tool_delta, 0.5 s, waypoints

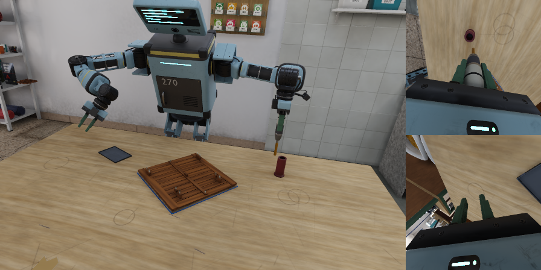R -558 511 1173, -55 77 -33, 80 59 4, 28. L 340 401 1008, 0 100 -1, -24 0 -97, 31. Base. Camera 646, 2 41 91, 100 -4 0

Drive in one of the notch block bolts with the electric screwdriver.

R500499500500500500500 L343602517500500500469
